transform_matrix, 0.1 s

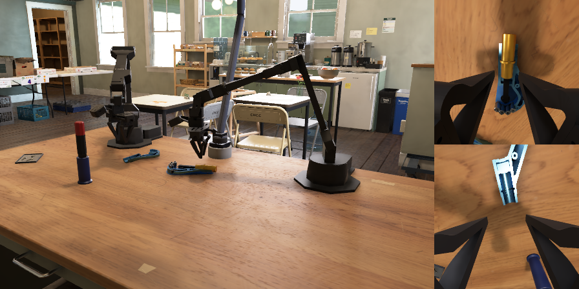R 294 -269 101, 0 0 -100, 19 98 0, 54. L 216 54 73, -2 1 -100, 94 35 -2, 34. Camera 1244 776 450, -81 -52 -26, -54 84 0
right matrix: -0.982 0.190 0.005 0.294 0.190 0.982 0.000 -0.269 -0.005 0.001 -1.000 0.101; gripper: 0.054
left matrix: -0.348 0.937 -0.022 0.216 0.937 0.348 0.008 0.054 0.015 -0.018 -1.000 0.073; gripper: 0.034

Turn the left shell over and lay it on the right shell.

right matrix: -0.995 0.103 0.004 0.276 0.103 0.995 0.004 -0.259 -0.004 0.004 -1.000 0.086
left matrix: -0.349 0.937 -0.022 0.216 0.937 0.349 0.008 0.053 0.016 -0.018 -1.000 0.074
